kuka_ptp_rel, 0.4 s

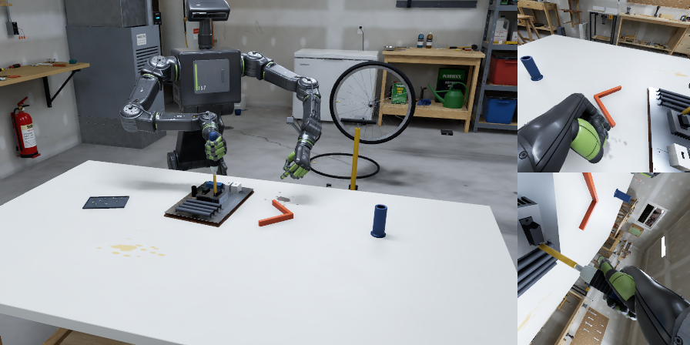R joints 59 33 -77 100 -10 -77 2, 623 -196 957, 61 -75 -27, 76 65 -8, 0, tips 65 97 77, 21 31 75, 5 28 63, -11 28 61, -27 38 70. L joints 74 30 -95 58 119 -31 13, 638 96 857, -17 -61 -77, -98 15 10, 0, tips 21 -44 80, 17 -47 124, 6 -44 74, -10 -40 66, -22 -38 60. Torso joints 424. Base. Camera 2035 -606 1476, -86 37 -36, 39 92 0

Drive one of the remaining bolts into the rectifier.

R: PTP_REL {A1 -0.38, A2 -0.42, A3 -0.19, A4 -0.76, A5 -0.69, A6 -0.14, A7 0.43}
R: GRIP(0.5)
L: PTP_REL {A1 -0.03, A2 -0.06, A3 0.05, A4 -0.13, A5 0.04, A6 -0.06, A7 -0.08}
